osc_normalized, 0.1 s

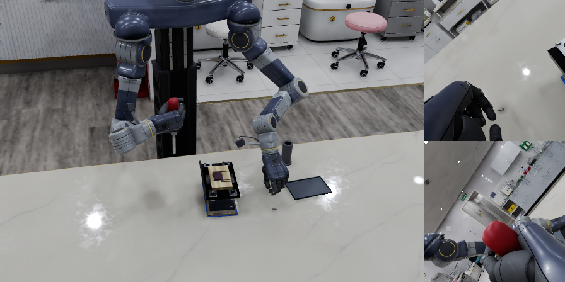R 310 -123 350, -78 62 10, 63 77 8, 0, tips 35 62 103, 20 36 71, 5 36 68, -9 33 63, -22 31 60. L 508 137 47, 1 1 -100, -100 5 -1, 0, tips 18 -36 106, 18 -58 108, 6 -44 74, -10 -40 66, -21 -39 60. Base. Camera 1620 -558 1149, -76 32 -57, 38 93 2

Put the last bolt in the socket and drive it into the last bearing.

[0.000, 0.000, 0.000, 0.000, 0.000, 0.000, 1.00, 0.000, 0.000, 0.000, 0.000, 0.000, 0.000, 0.000, 0.000, 0.000, 0.000, 0.000, 0.000, 0.000, 0.000, 0.000, 0.079, -0.001, -0.025, -0.007, -0.021, -0.133, 1.00, 0.000, 0.000, 0.000, 0.000, 0.000, 0.000, 0.000, 0.000, 0.000, 0.000, 0.000, 0.000, 0.000, 0.000, 0.000, 0.000, 0.000, 0.000]
